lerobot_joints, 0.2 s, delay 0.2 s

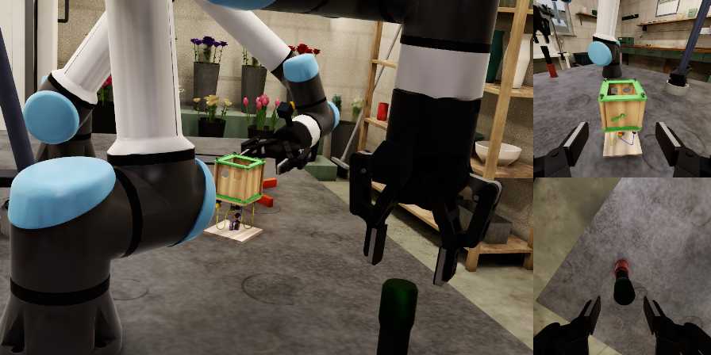R joints -60 -12 118 106 90 -100, 371 -684 231, 0 0 -100, -64 77 0, 59. L joints 10 33 94 60 39 19, 440 27 129, -72 -65 -25, -68 74 1, 85. Camera 67 -1169 439, 30 92 -26, 95 -28 10
{"right_j1.pos": -59.7, "right_j2.pos": -12.5, "right_j3.pos": 118.3, "right_j4.pos": 105.8, "right_j5.pos": 89.8, "right_j6.pos": -99.7, "right_grip.pos": 69, "left_j1.pos": 10.0, "left_j2.pos": 33.4, "left_j3.pos": 93.9, "left_j4.pos": 60.3, "left_j5.pos": 39.5, "left_j6.pos": 18.6, "left_grip.pos": 100}

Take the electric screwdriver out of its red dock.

{"right_j1.pos": -59.7, "right_j2.pos": -12.5, "right_j3.pos": 118.3, "right_j4.pos": 105.8, "right_j5.pos": 89.9, "right_j6.pos": -99.7, "right_grip.pos": 69, "left_j1.pos": 10.1, "left_j2.pos": 33.7, "left_j3.pos": 100.3, "left_j4.pos": 70.1, "left_j5.pos": 35.8, "left_j6.pos": 21.3, "left_grip.pos": 100}
